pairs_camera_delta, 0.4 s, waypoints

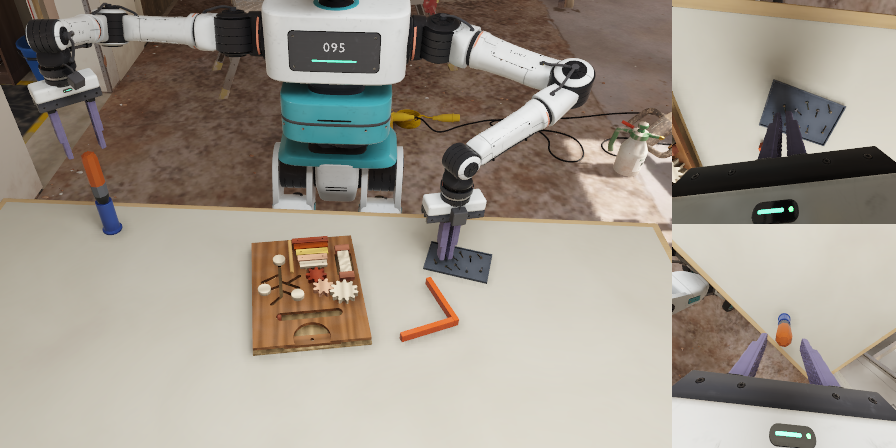R -562 -172 1304, 0 75 66, -81 39 -44, 62. L 254 67 1357, 0 75 66, 98 -11 13, 8. Base. Camera 975, 0 -75 -66

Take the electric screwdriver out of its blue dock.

R: position x=-1 y=+72 z=+62 rotation rx=+0.1 ry=+0.6 rz=+0.5 | L: grip=+1
